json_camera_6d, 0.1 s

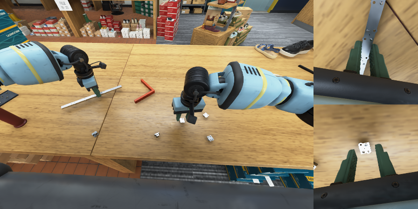R 118 60 486, 0 60 80, -99 9 -7, 34. L -319 -61 581, -1 60 80, 50 69 -52, 15. Base. Camera 1221, 0 -60 -80
{"right": {"position": [0.118, 0.060, 0.486], "rotation": [0.107, 0.793, -0.599, -0.994, 0.085, -0.065], "gripper": 0.034}, "left": {"position": [-0.319, -0.061, 0.581], "rotation": [0.865, -0.396, 0.307, 0.501, 0.691, -0.520], "gripper": 0.015}, "base": [0.000, 0.000, 0.000]}

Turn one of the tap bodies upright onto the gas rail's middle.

{"right": {"position": [0.118, 0.060, 0.486], "rotation": [0.106, 0.794, -0.599, -0.994, 0.083, -0.065], "gripper": 0.034}, "left": {"position": [-0.355, -0.066, 0.567], "rotation": [0.920, -0.309, 0.241, 0.392, 0.735, -0.553], "gripper": 0.000}, "base": [0.000, 0.000, 0.000]}
